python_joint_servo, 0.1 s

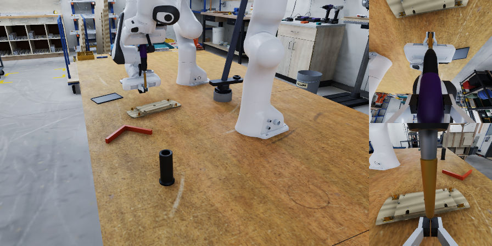R joints 3 26 12 146 98 68 9, 402 -90 80, -4 96 -26, 100 4 -1, 2. L joints 23 -3 29 136 39 28 -65, 401 -78 287, 4 -48 -88, 100 9 0, 34. Camera 692 1173 509, -33 -84 -44, -93 37 0
right.servo_j([0.046, 0.450, 0.210, 2.546, 1.718, 1.195, 0.149])
right.gripper.move(0.002)
left.servo_j([0.393, -0.061, 0.499, 2.379, 0.683, 0.483, -1.142])
left.gripper.move(0.034)

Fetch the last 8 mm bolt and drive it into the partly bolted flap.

right.gripper.move(0.000)
left.servo_j([0.392, -0.057, 0.498, 2.378, 0.680, 0.481, -1.143])
left.gripper.move(0.000)
